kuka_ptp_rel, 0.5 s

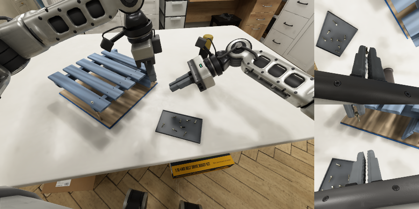R joints 67 27 -68 79 -62 68 -65, 469 26 94, -22 81 -55, 97 26 0, 6. L joints 85 36 -72 101 91 -93 -10, 451 94 142, 5 -21 -98, 97 26 -1, 6. Torso joints 290. Base. Head 11 49. Camera 117 14 400, 64 13 -75, 19 -98 0

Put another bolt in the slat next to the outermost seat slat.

R: PTP_REL {A1 8.68, A2 1.51, A3 -8.63, A4 10.46, A5 -12.21, A6 3.36, A7 15.21}
R: GRIP(7.9)
L: PTP_REL {A1 -3.45, A2 19.59, A3 4.83, A4 13.86, A5 4.79, A6 -1.06, A7 -5.26}
L: GRIP(0.3)
